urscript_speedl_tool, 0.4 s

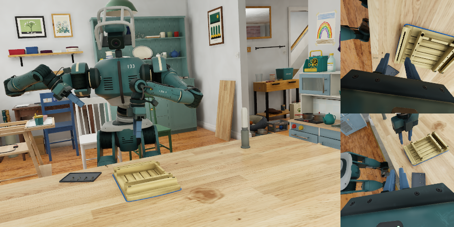R -407 145 1326, 70 71 8, 12 0 -99, 12. L -167 289 1286, -12 99 -1, 34 3 -94, 42. Base. Camera 447, -1 16 99, 100 8 0

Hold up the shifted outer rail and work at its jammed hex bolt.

speedl(in_tool([0.000, 0.000, 0.000, 0.00, 0.00, 0.00]), a=5) # right
rq_move(228) # right
speedl(in_tool([-0.064, 0.035, 0.167, -0.05, 0.25, -0.02]), a=5) # left
rq_move(158) # left
set_base([0.000, 0.000, 0.000])
